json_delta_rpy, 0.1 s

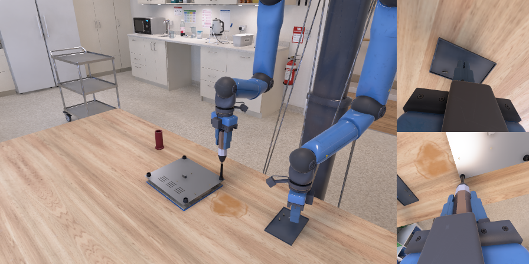R 390 -132 201, 0 0 -100, 0 -100 0, 33. L 357 191 43, -2 5 -100, 91 41 0, 2. Base. Camera 1034 516 694, -56 -70 -44, -78 63 0

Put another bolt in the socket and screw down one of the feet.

{"right": {"position": {"x": 0.8, "y": 0.1, "z": -0.5}, "grip": 0.24}, "left": {"position": {"x": 0.2, "y": 0.6, "z": 6.3}, "grip": 0.00}}
